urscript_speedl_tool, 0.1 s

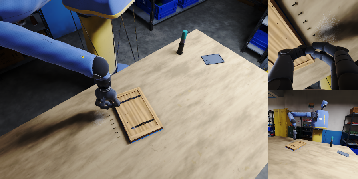R -143 893 538, 0 100 1, -99 0 15, 0, tips 0 -6 157, 15 5 159, -15 4 159. Base. Camera 954, 0 80 60, 100 -1 0

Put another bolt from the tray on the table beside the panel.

speedl(in_tool([0.007, 0.004, 0.134, 0.00, 0.00, 0.00]), a=5)
rq_move(255)
set_thumb([0.000, 0.000, 0.000])
set_index([0.000, 0.000, 0.000])
set_middle([0.000, 0.000, 0.000])
set_base([0.000, 0.000, 0.00])
